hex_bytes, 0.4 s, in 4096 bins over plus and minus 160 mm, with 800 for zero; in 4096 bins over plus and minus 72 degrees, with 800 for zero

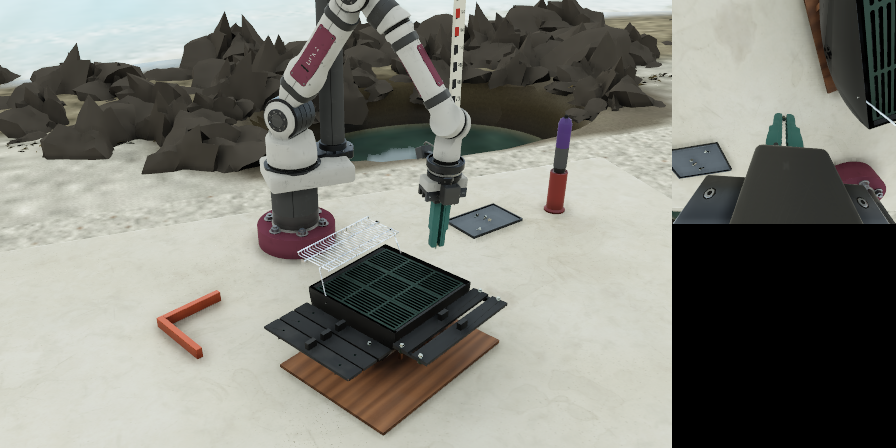R 176 685 1208, -6 100 4, -95 -4 -30, 5. Camera 773, -1 47 88, 100 3 0

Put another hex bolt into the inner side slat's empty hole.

9F6A6D563813813563F1A
